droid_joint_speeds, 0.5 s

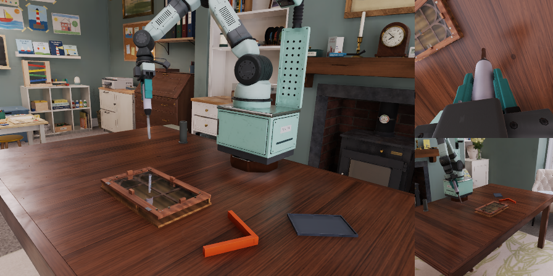R joints 81 31 35 111 0 50 -33, 292 -328 265, 15 27 -95, -26 -92 -30, 31. Camera 949 649 395, -70 -67 -25, -70 71 3

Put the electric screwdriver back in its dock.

[0.26, -0.20, -0.16, 0.03, -0.06, 0.01, 0.09, 1.00]
